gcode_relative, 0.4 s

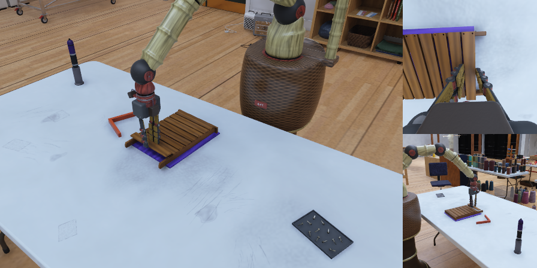R 696 -204 64, 0 0 -100, 100 -8 0, 30. Base. Camera 1427 565 828, -66 -48 -58, -59 81 0

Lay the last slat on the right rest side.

G91 G1 X0.0 Y0.5 Z-4.1 A0.0 B0.0 C0.0 S25.4
